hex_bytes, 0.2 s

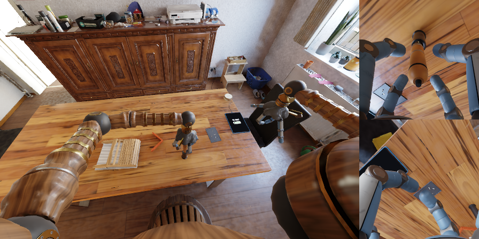R 552 672 491, 1 100 1, -97 1 -23, 9, tips 0 -15 163, 146 0 158, 0 14 163, -146 0 158. L 38 800 396, -1 100 -4, -95 -2 -31, 70, tips 0 45 179, 44 0 179, 0 -44 179, -45 0 179. Base. Camera 990, 0 79 61, 100 0 0

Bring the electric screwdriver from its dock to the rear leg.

800800800800800800F3F8008008008008008008008008008008008007FA80395B800800800A4C800800800800800800800800800800800800800800800
